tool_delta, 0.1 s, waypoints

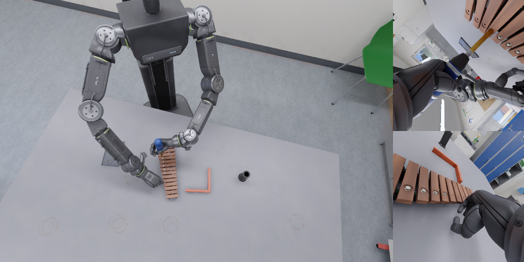R -152 1125 194, 12 99 -7, 86 -14 -50, 4, tips 15 27 90, 15 51 91, 5 36 62, -8 33 55, -18 33 50. L -157 986 296, -60 12 -79, 76 -21 -61, 0, tips 14 -48 101, 18 -60 104, 4 -34 103, -10 -49 102, -23 -48 90. Base. Camera 1137, 5 92 40, 100 -5 0

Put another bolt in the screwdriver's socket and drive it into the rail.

R500500499500500500499t500500500i500500501m500500499r500500499l500500500 L500500500500500501500t499488494i500503500m500504498l500500501 B500500500
